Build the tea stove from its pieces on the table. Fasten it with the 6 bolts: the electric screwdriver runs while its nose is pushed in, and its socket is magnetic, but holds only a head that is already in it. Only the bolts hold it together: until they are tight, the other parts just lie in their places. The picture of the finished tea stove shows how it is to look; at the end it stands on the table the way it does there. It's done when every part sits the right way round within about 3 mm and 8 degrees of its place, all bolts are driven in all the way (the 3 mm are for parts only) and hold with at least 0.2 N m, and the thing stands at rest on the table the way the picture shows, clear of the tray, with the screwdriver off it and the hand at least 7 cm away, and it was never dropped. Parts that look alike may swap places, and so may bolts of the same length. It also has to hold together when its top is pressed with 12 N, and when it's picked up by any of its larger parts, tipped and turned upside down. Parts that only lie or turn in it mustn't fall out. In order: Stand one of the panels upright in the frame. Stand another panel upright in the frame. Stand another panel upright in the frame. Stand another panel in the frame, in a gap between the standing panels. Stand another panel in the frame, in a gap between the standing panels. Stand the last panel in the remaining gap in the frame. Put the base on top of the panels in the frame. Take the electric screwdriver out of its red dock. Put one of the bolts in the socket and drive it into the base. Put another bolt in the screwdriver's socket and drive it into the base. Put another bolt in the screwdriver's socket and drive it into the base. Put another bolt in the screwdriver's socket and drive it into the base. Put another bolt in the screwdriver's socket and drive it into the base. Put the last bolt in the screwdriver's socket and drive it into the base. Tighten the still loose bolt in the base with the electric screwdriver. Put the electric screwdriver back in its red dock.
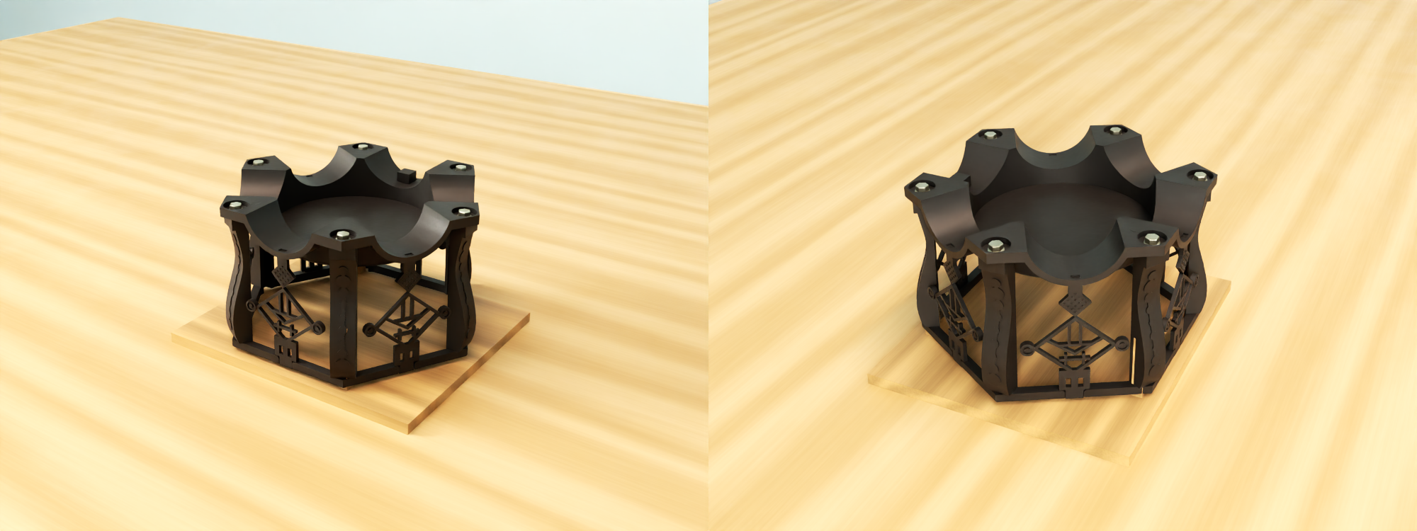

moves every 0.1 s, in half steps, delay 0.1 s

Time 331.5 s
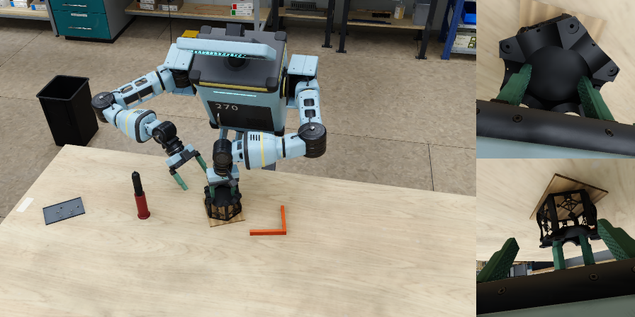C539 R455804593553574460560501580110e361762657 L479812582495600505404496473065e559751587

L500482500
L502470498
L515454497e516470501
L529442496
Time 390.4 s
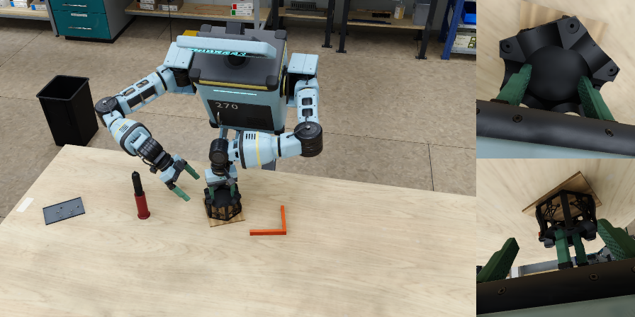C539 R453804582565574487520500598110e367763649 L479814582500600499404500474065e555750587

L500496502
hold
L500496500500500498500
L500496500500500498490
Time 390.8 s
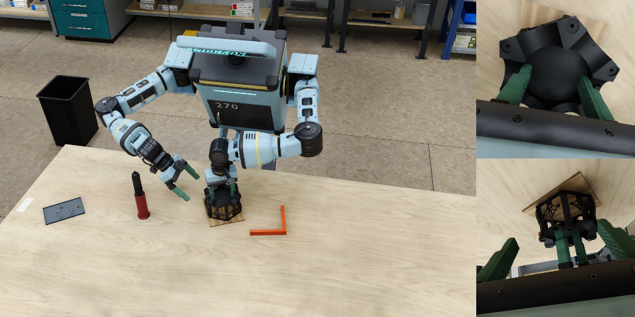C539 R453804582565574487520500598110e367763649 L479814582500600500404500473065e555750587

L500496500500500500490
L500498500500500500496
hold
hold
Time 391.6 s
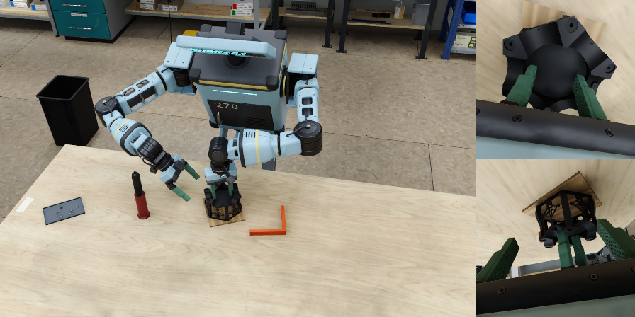C539 R453804582565574487520500598110e367763649 L479811582501600500404501473052e555749587

L500450498
L502452498500502502500
L502464500
L500478500500500500500
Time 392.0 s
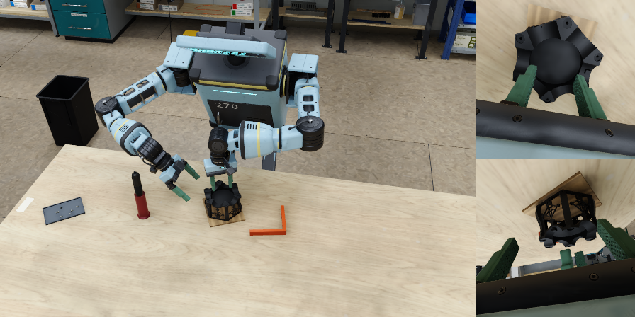C539 R453804582565574487520500598110e367763649 L479801582500600499403500474052e556744587

L500490500
L500496500
hold
hold
hold
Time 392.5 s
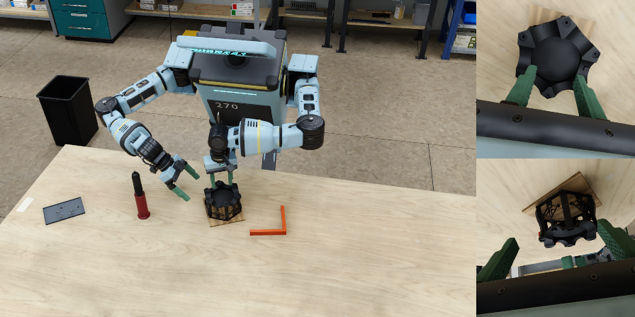C539 R453804582565574487520500598110e367763649 L479799582500600499404500474052e556742587

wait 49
R493500505500500502500 L500484500
R485502511501500506500 L500464500
R470502525503500515500 L498452502
R454502537505500524500 L500452502
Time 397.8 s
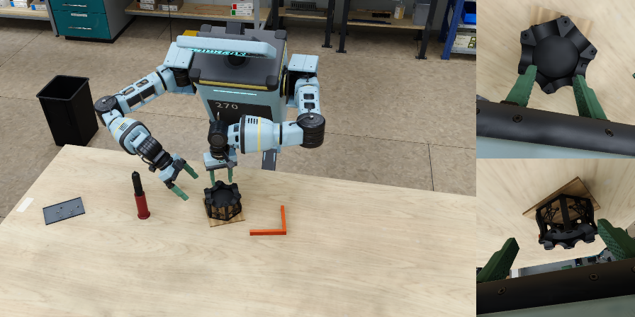C539 R450804584563577487520500598110e366762650 L479794582500600499404500474052e556740587

R441504549506500532500 L500470502
R433506558507500536500 L500488500
R426504560508500538500e477464534
R422506564508500538500
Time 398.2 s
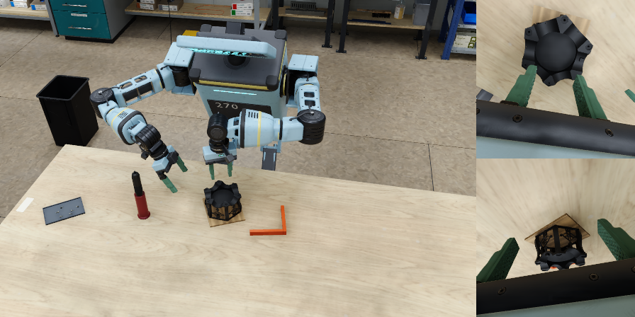C539 R437805596542590491520500598110e361756656 L479788582500600499404500474052e556737587

R422506562508500538500
R422508562508500538500
R430504555507498536500
R439502547506498530500
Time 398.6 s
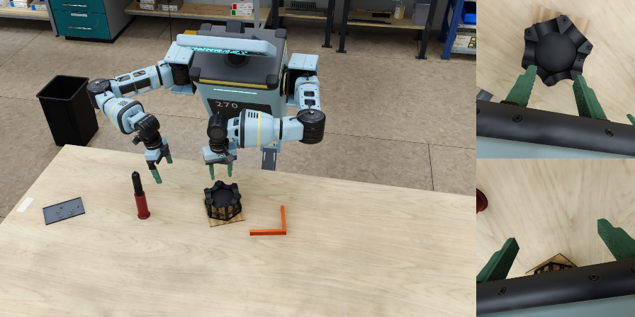C539 R420806609515599496520501598110e357751664 L479788582500600499404500474052e556737587

R456498536506500522500
R473498523505500515500
R487498512502500509500
hold
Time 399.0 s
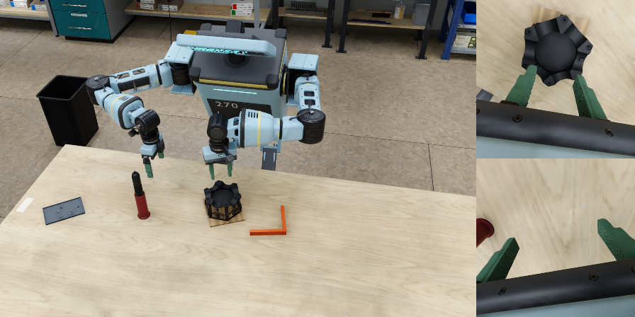C539 R412806616501600500520500598110e355749669 L479788582500600499404500474052e556736587

hold
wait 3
B500498500
B500495500
B500490500
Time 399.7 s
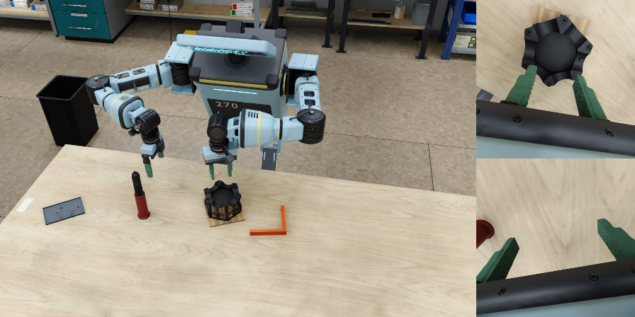C539 R412806616500600500520500598110e355749669 L479788582500600499404500474052e556736587

B500485500
B500481500
B500478500
B500475500
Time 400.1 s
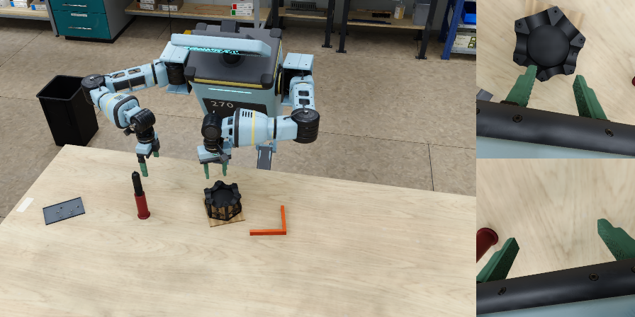C539 R406806618500600500520500598110e349749670 L473788583500600499404500474052e550736588

B500472500
B500469500
B500467500
B500465500
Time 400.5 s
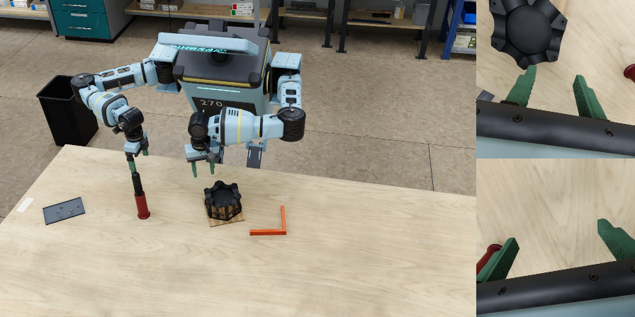C539 R394806620500600500520500598110e337749673 L461788586500600499404500474052e538736591

B500464500
B501463500
B501463500
B500463500
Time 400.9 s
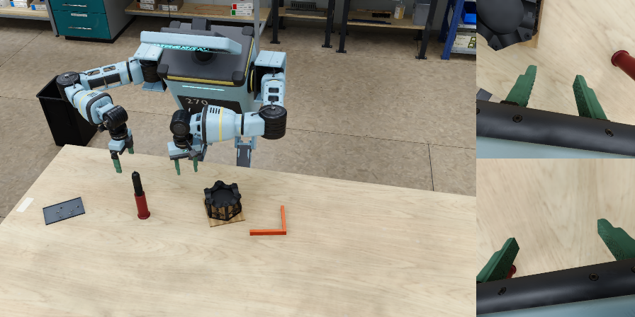C539 R378806623500600500520500598110e321749676 L446788589500600499404500474052e522736594

B500463500
B500464500
B500466500
B500469500
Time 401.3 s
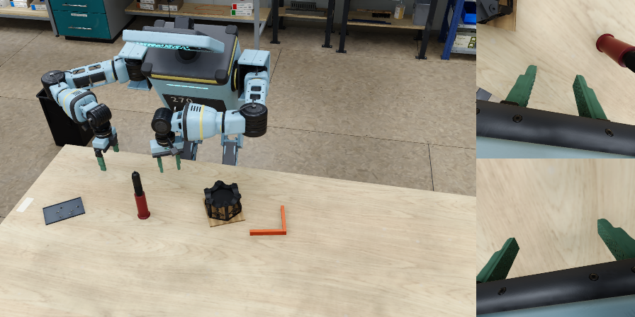C539 R362806627500600500520500598110e305749679 L430788592500600499404500474052e506736597

B500471500
B500474500
B500478500
B500481500
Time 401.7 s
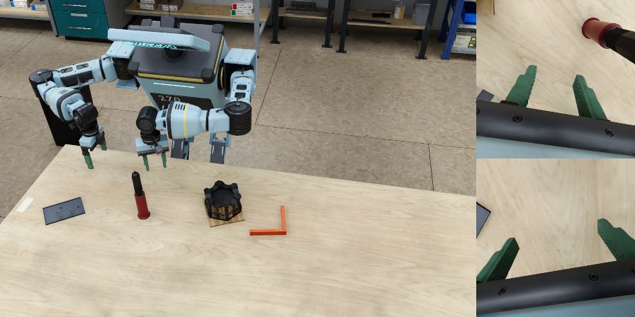C539 R349806629500600500520500598110e293749682 L417788595500600499404500474052e494736600

B500485500
B500489500
B500493500
hold
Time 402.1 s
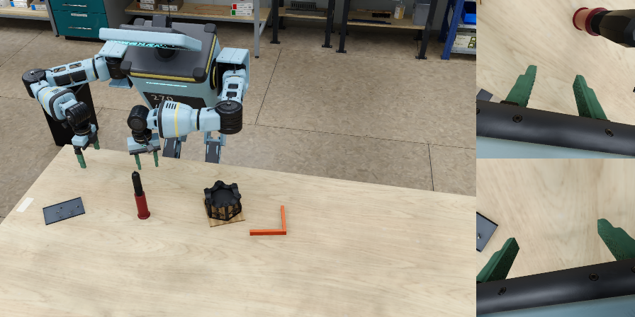C539 R342806631500600500520500598110e286749683 L410788596500600499404500474052e487736601

hold
hold
hold
hold
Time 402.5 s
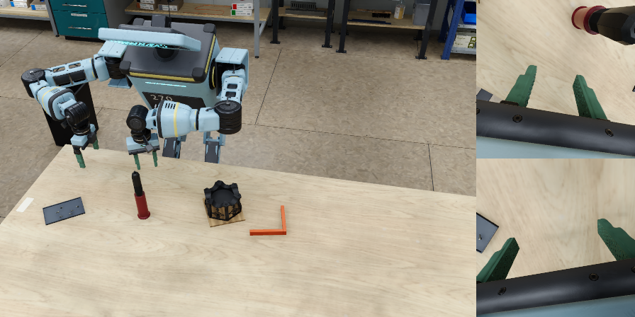C539 R342806631500600500520500598110e285749683 L410788596500600499404500474052e486736601

hold
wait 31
L500500500500500500510
L498492498
L498480491
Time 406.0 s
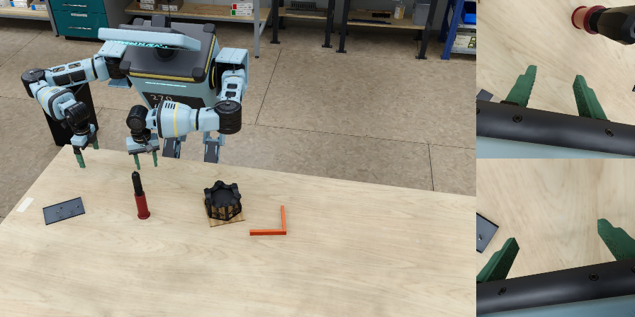C539 R342806631500600500520500598110e285749683 L409788596500600499404500474052e486736601

L493458482500498500500
L491438472500496500500
L488426457502496500500
L485424444502496500500
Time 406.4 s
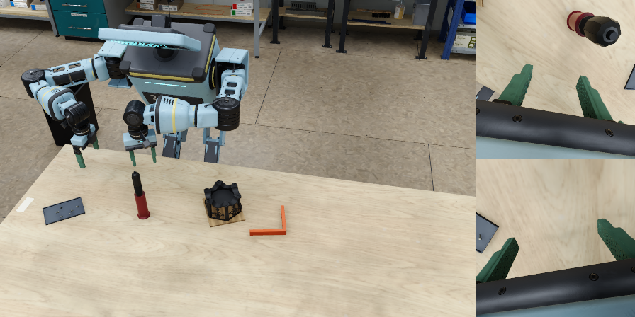C539 R342806631500600500520500598110e285749683 L408780592500600499404500472062e484732602

L484444438500496500500
L484472440500496500500
L489494453
L494506470
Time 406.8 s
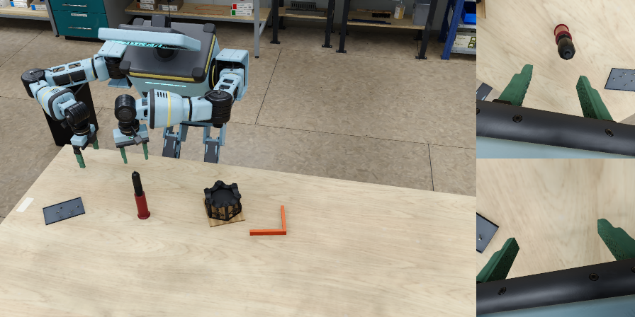C539 R342806631500600500520500598110e285749683 L405768580500600501405500470062e477727604

L499508485498498500500
hold
hold
hold
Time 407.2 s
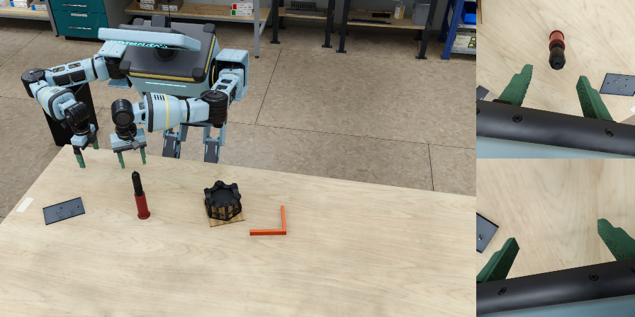C539 R342806631500600500520500598110e285749683 L404768576500600501405500468062e474727604

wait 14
L500502498500502500500
L500506498500504500500
L499512496500508500500
L497520495500516500500
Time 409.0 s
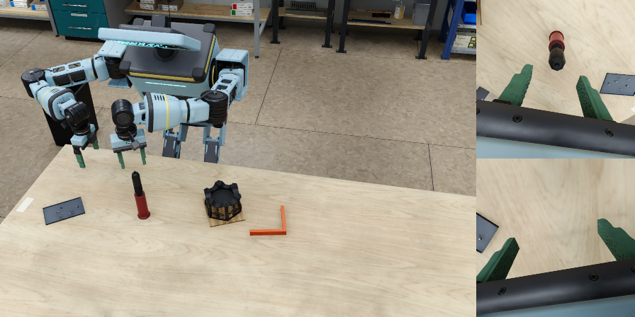C539 R342806631500600500520500598110e285749683 L404769575500600500405500470062e474728604

L497530495500520500500
L498542498500518500500
L500552498500514500500
L502558500500508500500
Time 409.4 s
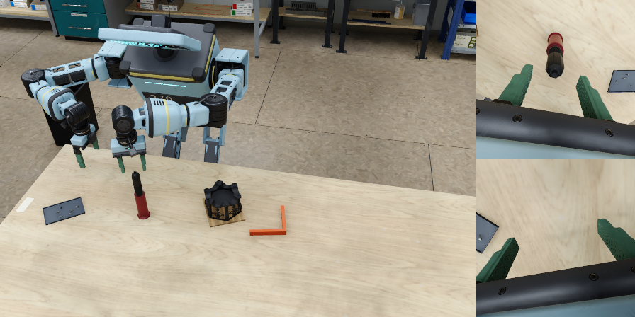C539 R342806631500600500520500598110e285749683 L403776575500600500402500482062e474731603

L502560500500504500500
L502556500
L500552502
L500542500
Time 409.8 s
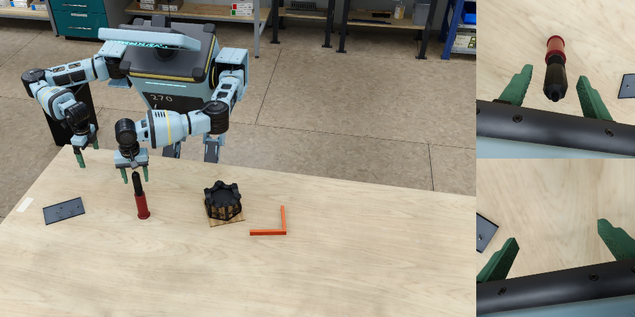C539 R342806631500600500520500598110e285749683 L404788575500600501401500487062e475738602

L498530500
L498518500
L500510500
L500504500
